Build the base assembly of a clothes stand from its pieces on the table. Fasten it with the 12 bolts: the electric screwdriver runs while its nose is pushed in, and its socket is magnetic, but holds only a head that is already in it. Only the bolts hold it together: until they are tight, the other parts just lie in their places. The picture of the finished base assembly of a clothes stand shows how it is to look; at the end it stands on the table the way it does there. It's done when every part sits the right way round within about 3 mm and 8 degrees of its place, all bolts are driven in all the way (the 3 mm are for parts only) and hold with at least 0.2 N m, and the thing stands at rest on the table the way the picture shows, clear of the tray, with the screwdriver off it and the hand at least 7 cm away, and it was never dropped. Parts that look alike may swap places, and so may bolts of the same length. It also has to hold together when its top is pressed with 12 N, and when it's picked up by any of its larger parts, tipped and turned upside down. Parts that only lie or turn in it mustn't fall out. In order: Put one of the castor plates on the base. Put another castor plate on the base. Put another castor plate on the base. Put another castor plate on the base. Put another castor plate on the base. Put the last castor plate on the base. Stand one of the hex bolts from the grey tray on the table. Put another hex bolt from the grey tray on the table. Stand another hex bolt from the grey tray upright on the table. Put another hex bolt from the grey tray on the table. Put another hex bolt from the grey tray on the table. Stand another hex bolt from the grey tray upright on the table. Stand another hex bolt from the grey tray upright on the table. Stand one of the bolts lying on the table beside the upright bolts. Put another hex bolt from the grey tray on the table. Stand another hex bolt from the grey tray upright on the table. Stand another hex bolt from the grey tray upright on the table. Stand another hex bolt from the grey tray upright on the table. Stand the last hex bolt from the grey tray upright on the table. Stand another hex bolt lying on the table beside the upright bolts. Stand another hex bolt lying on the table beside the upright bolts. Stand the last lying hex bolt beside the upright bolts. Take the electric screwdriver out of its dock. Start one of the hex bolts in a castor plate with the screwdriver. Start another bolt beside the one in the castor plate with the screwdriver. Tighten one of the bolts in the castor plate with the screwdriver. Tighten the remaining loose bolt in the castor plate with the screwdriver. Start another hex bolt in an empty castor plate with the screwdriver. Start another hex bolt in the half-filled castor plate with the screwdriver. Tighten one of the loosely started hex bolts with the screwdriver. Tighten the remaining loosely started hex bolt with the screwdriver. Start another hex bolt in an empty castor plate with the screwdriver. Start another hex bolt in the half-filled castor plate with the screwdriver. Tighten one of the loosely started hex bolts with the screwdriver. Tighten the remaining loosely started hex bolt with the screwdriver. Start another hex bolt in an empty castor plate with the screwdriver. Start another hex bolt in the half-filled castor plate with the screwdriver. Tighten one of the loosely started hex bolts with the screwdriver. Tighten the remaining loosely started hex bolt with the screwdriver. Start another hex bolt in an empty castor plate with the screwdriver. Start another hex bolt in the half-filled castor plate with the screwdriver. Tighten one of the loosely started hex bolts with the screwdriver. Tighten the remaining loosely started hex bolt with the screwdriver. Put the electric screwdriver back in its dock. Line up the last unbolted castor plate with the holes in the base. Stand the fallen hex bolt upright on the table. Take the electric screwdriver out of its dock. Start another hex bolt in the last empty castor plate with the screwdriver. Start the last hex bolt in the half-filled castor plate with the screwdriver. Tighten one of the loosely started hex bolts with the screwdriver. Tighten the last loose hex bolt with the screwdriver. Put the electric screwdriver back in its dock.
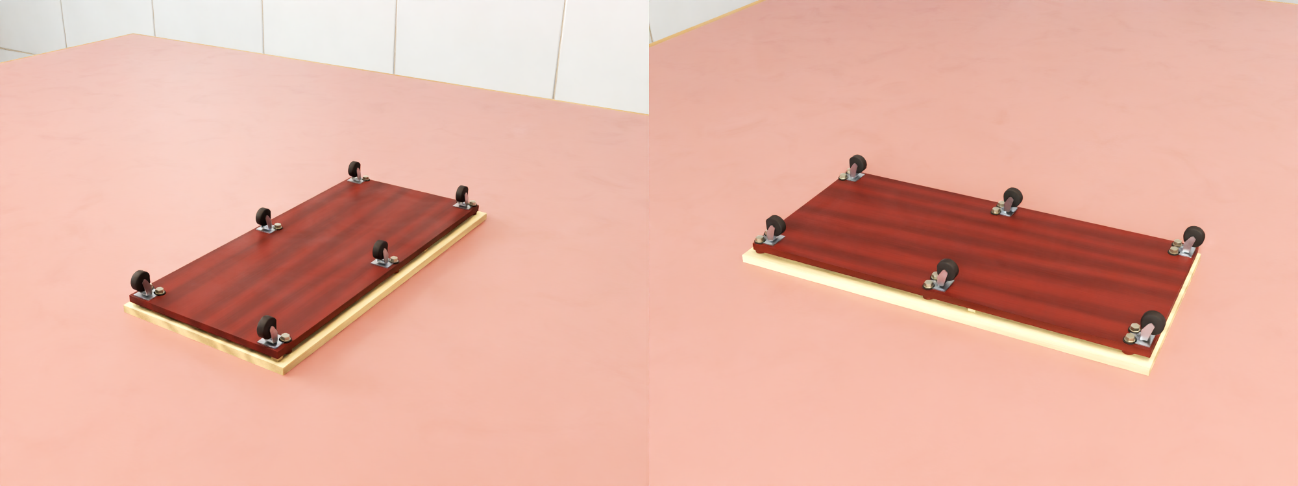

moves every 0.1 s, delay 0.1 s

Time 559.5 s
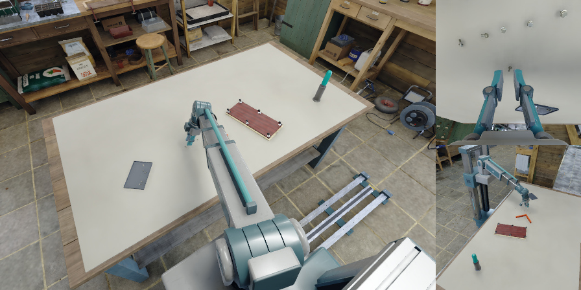C552 R463712421464593498524507403017e490653398

R489504497494521510500
R492507498495516508500
R495510499497511506500
R498510500498506504500
R499508500
